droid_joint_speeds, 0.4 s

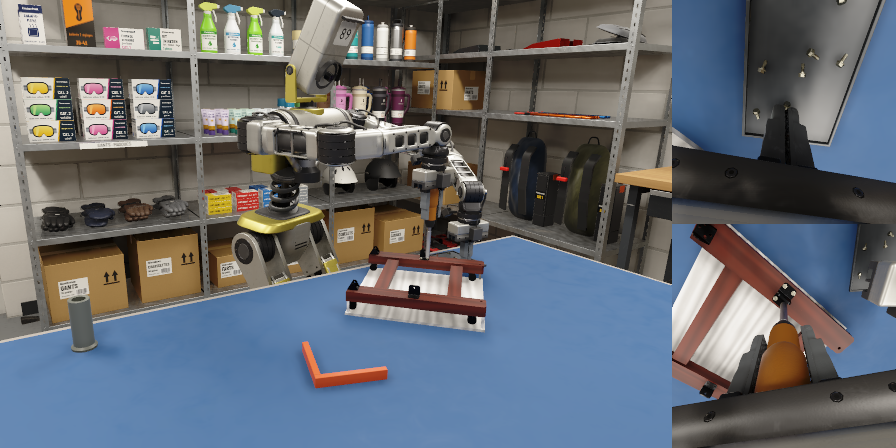R joints 89 10 -86 81 -91 94 -94, 457 12 185, 0 0 -100, 26 97 0, 35. L joints 74 34 -94 80 79 -74 19, 496 179 15, 0 0 -100, 49 87 0, 2. Torso joints 386. Base. Camera 1036 -1170 507, -58 77 -26, 80 61 1

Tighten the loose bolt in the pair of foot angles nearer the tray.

[-0.01, 0.01, -0.01, 0.00, -0.01, -0.01, 0.00, 1.00, 0.00, 0.00, 0.00, 0.00, 0.00, 0.00, 0.00, 1.00, 0.000, 0.000, 0.000, 0.000]
